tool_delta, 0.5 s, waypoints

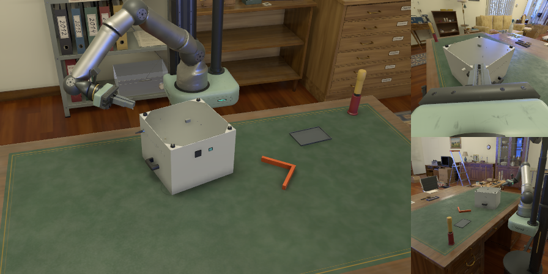R -251 835 1402, 95 20 -25, -24 -10 -97, 6. Base. Camera 1065, 1 57 82, 100 -2 0

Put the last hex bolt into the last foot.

R500499546500501500494
